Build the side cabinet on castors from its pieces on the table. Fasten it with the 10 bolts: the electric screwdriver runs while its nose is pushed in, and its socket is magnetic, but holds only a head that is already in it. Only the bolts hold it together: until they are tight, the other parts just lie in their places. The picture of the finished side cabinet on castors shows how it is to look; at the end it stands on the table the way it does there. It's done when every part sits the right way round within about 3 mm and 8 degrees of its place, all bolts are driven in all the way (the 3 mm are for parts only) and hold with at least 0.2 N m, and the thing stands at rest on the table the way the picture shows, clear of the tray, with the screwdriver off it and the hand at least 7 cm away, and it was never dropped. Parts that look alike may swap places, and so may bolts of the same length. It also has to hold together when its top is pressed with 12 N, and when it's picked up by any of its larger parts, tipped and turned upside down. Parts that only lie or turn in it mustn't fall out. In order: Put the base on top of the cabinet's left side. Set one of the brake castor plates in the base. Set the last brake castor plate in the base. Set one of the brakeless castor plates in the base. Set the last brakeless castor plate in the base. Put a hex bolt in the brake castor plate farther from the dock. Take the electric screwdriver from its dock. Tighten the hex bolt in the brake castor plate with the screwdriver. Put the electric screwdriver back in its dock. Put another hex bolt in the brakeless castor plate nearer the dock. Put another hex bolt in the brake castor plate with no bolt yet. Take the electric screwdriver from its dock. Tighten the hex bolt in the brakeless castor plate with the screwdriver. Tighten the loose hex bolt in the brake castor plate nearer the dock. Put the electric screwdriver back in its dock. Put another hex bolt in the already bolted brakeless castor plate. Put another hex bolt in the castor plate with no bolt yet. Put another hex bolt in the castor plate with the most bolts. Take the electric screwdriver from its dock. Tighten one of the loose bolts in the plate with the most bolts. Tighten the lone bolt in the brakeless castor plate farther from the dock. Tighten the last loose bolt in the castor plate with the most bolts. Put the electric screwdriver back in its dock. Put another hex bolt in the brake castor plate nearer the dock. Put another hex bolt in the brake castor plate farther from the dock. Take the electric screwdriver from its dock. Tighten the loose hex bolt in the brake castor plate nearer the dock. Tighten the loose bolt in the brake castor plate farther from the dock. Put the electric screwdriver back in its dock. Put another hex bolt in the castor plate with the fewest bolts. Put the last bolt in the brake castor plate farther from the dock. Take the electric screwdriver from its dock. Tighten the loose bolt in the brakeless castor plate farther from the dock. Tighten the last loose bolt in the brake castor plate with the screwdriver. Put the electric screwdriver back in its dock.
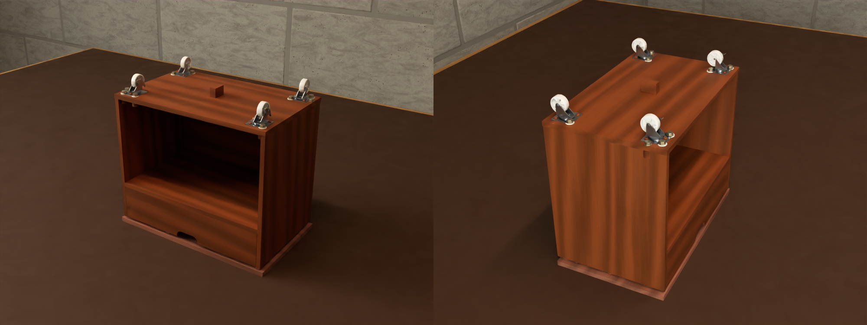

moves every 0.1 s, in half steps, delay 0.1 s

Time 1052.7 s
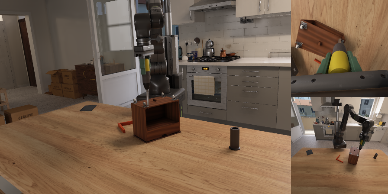C512 R498535538500600501452501412037e517443622

hold
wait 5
R500498503
R500500503
R500502503
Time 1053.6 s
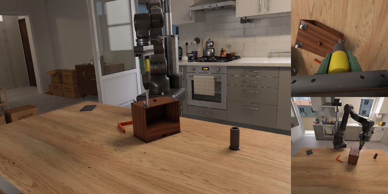C512 R498535538500600501452500412037e517443621

hold
R500502503
R500502503
R500504503
hold
R500502503
hold
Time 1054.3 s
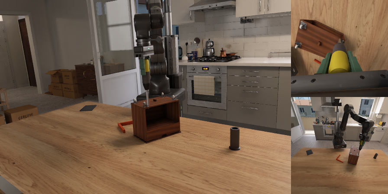C512 R498536538500600500452500412037e516443621

hold
R500504503
hold
hold
